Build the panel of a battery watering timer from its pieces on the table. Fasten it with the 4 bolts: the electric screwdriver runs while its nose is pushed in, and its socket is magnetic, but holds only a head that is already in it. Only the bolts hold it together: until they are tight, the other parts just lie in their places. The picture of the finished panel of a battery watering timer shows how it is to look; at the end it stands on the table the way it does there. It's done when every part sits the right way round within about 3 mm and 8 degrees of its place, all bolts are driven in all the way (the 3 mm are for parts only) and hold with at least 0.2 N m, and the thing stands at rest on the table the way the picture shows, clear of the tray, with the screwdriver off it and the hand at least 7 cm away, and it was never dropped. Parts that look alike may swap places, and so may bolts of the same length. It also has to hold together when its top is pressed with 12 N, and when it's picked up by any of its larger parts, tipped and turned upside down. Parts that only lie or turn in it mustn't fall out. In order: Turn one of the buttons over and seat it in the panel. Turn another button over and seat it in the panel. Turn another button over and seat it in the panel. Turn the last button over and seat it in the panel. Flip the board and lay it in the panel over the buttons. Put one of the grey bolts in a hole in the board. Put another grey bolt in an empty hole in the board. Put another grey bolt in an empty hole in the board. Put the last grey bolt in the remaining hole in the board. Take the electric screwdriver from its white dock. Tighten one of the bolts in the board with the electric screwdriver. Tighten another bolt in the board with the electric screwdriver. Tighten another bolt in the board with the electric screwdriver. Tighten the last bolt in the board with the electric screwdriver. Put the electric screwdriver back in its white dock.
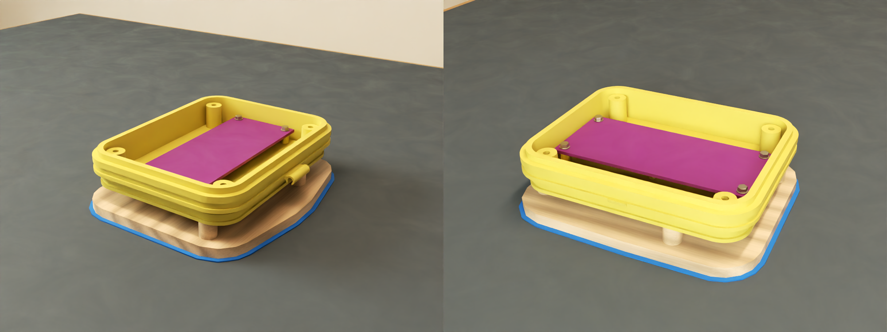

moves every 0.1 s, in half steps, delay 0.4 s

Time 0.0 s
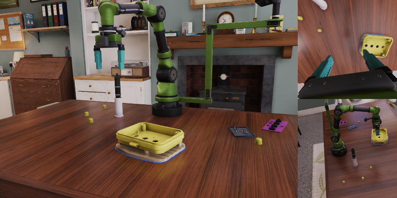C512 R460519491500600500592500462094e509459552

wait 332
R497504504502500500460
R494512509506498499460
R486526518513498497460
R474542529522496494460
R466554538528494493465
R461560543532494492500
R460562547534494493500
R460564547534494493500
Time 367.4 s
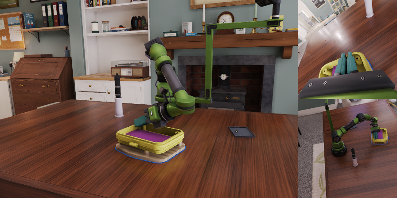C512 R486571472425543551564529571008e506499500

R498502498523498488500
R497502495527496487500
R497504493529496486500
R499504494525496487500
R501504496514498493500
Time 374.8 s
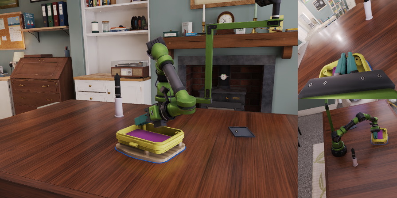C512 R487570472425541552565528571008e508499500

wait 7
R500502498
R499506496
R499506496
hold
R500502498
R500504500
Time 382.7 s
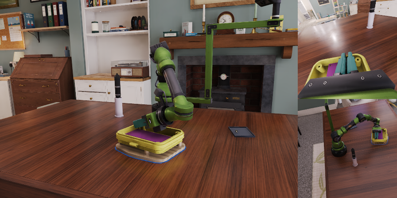C512 R486571471429537559564500577008e511503498

R504498501482506519500
R504498503487504514500
R502498502492502509500
R502500500495500503500
hold
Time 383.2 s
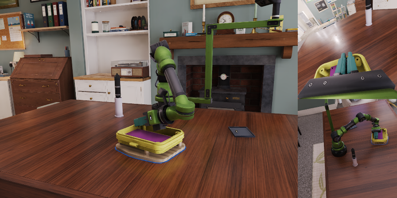C512 R486570472426535558566521572008e512502498

hold
hold
hold
hold
hold
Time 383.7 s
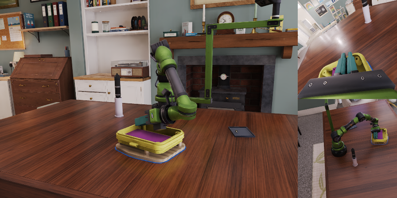C512 R487570472425534557566529570008e512502498

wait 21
R500498500
R500490500
R502480500
R516474501499498494500
R532472502499496484500
R550478506501494474500e490468520
R562486506500490469500
R568490508499488467500
R569492510499488467500
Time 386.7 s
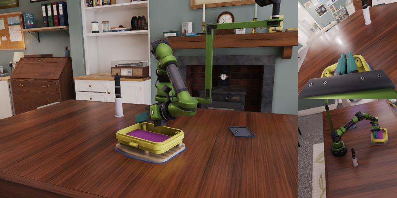C512 R489566473426537556566526570008e513497501

R569494510499488467500
R567496510499486467500e479488514
R567498510496484469500
R566500507496484469500
R568500508496484469500
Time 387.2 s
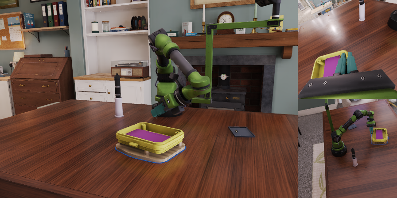C512 R507562475435559548563507577008e510489506

R567502510496484471500
R567504510494482470500
R567508510494480470500e478510500
R570512508493480472500
R570518508491480472500
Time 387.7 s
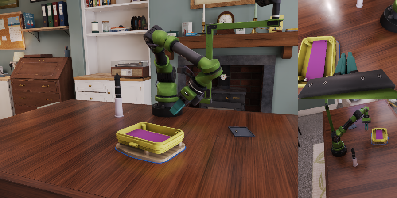C512 R526562477449578536550493586008e505487508

R567524510491480472500
R567530510489478473500e485532485
R568540508489478475500
R568550508489478475500
R565556509487478475500
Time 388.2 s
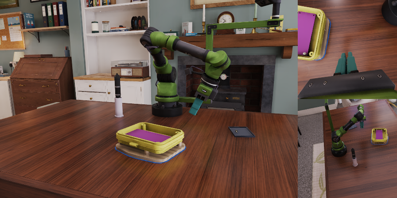C512 R545565480467592522529488595008e501491507

R564556509486480477500e499548477
R550548506489482483500
R534536503492488488500
R518526502495494493500
R508520502
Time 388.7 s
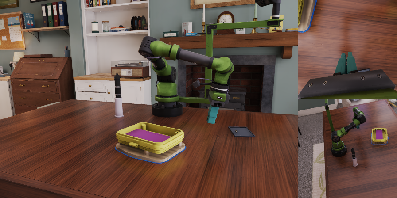C512 R564578482486599505506495600008e500503501

R502514500
R500508498500500500512
hold
hold
hold
